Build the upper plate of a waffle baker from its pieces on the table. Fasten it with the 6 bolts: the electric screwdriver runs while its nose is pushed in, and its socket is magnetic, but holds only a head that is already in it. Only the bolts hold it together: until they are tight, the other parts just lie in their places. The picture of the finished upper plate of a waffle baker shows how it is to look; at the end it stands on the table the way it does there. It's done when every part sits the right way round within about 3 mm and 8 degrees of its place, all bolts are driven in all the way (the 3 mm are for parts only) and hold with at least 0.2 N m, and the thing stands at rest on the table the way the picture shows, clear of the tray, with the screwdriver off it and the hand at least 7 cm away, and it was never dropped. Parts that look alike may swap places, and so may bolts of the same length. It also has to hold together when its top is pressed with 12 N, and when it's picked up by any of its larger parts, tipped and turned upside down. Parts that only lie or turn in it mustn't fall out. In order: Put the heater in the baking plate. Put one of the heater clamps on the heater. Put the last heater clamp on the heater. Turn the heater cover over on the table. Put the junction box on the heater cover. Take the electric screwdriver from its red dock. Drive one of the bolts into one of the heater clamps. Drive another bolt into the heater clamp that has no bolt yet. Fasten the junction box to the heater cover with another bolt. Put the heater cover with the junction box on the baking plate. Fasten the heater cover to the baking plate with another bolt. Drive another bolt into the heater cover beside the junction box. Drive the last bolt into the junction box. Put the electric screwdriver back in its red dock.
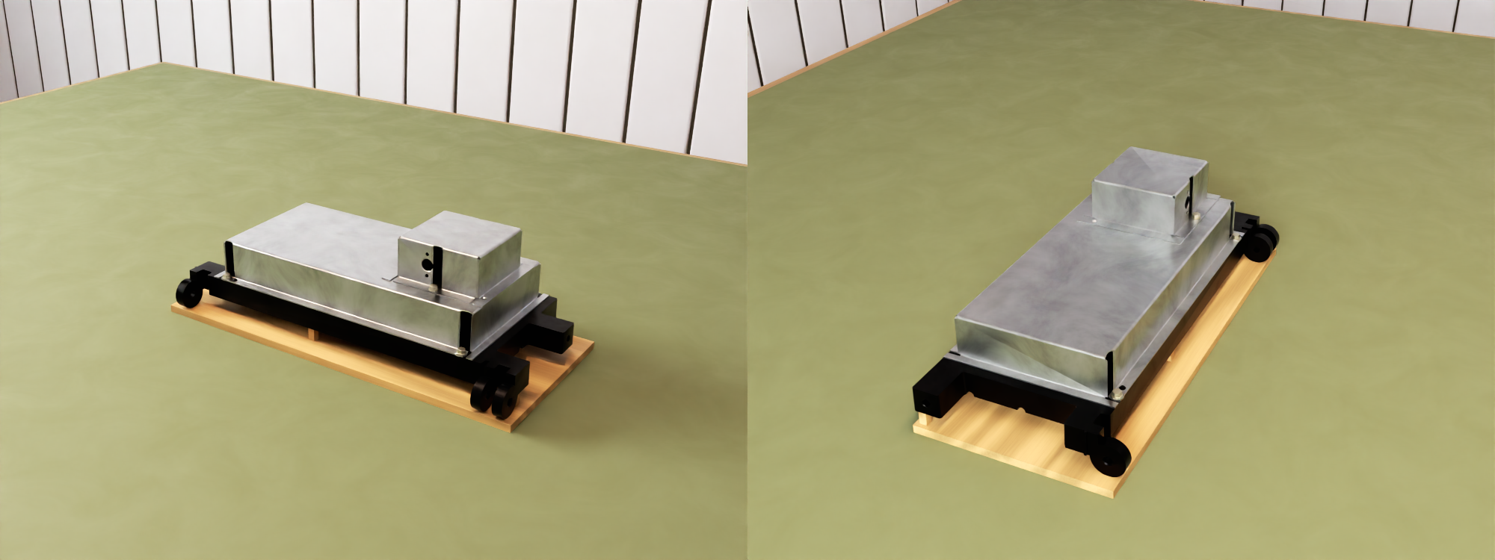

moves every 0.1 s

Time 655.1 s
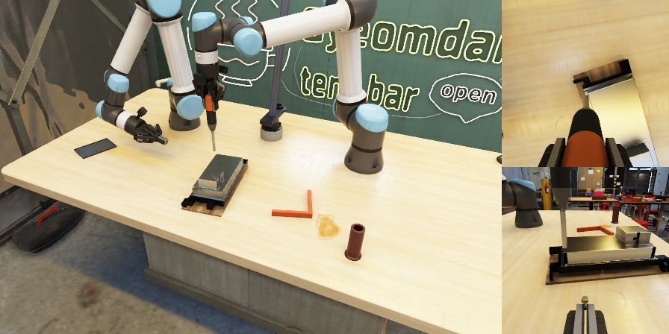C533 R414679573587526458457499410001 L462638563502600500582499443035

L498496500
L492491502
L483486504500501500500
L470483506
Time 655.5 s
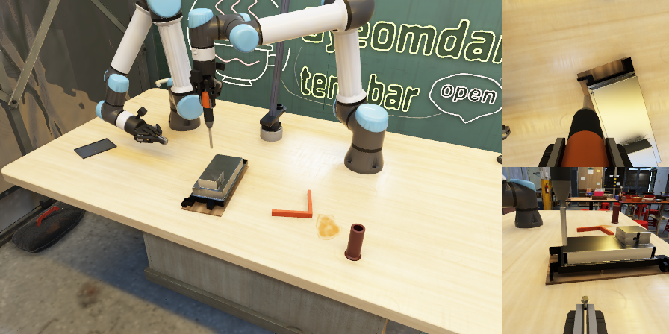C533 R414679573587526458457499410001 L458635564501600500582499442035

L460483509500501500500
L455483511
L454483510501501501500
L453483510
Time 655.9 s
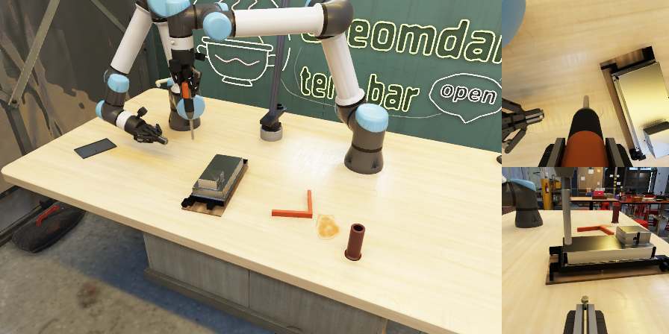C533 R414679573587526459457499410001 L439627568502600500581499441035

R500500500500500499500 L454483509501501501500
L457486508500501501500
L462489507500501501500
L474494505
